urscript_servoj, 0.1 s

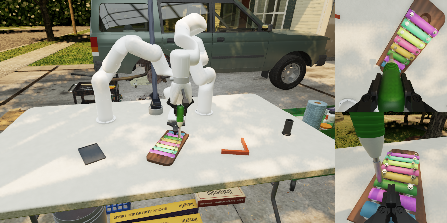R joints 82 37 -2 119 -75 74 155, 341 67 805, 90 -27 -33, -29 -96 0, 0. L joints -44 -26 75 130 29 60 14, 398 77 943, 0 0 -100, 0 -100 0, 35. Camera 1308 -144 1360, -90 16 -41, 17 99 0
servoj([1.4343, 0.6437, -0.0318, 2.0684, -1.3004, 1.2966, 2.6968]) # right
rq_move(255) # right
servoj([-0.7610, -0.4560, 1.3006, 2.2700, 0.5104, 1.0558, 0.2401]) # left
rq_move(153) # left

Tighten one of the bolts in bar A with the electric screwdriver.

servoj([1.4302, 0.6496, -0.0309, 2.0691, -1.3037, 1.2840, 2.6990]) # right
servoj([-0.7687, -0.4508, 1.3147, 2.2782, 0.5110, 1.0438, 0.2410]) # left
rq_move(255) # left
